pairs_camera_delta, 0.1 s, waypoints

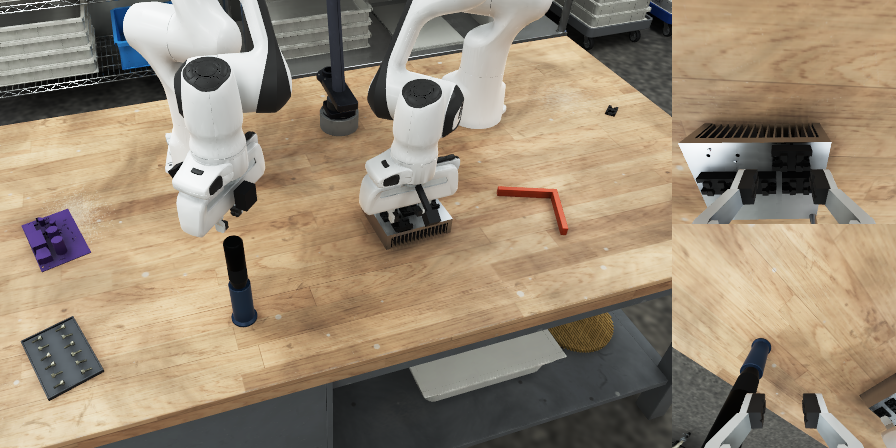R -186 -13 1088, 0 74 68, 45 -60 66, 31. L 144 -22 1267, -2 73 68, -94 23 -27, 44. Camera 917, 0 -74 -68

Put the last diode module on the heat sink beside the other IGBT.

R: position x=+0 y=-1 z=+0 | L: position x=+35 y=-23 z=+5 rotation rx=+2.4 ry=-5.1 rz=+2.1 grip=+5
